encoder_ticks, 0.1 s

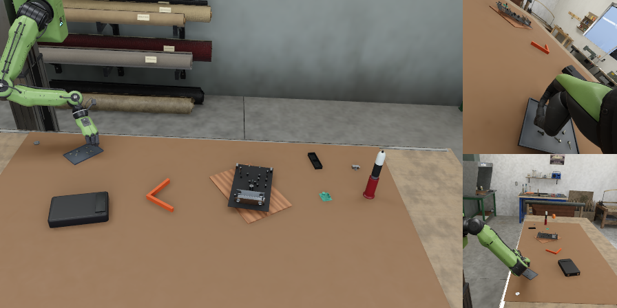R joints -28 48 114 -69 83, 335 -442 785, 4 -6 -100, 59 -80 7, 0, tips 17 39 106, 19 51 108, 6 45 64, -10 43 57. Torso joints 723. Base. Camera 899 -2021 1953, 3 80 -60, 100 0 4
1725,2589,3341,1260,2992,0,17,39,106,19,51,108,6,45,64,-10,43,57,723,0,0,2048

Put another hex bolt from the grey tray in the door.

1715,2614,3370,1238,3014,0,18,45,104,20,45,104,6,45,64,-10,42,57,723,0,0,2048
